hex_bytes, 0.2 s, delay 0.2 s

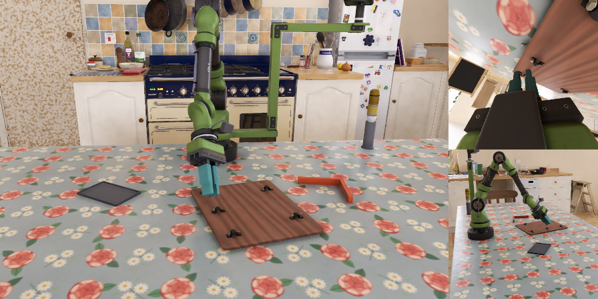R -30 366 810, 13 76 -64, 62 44 65, 12. Camera 433, 0 31 95, 100 -1 0

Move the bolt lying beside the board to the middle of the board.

84A7DB804701902550DE3
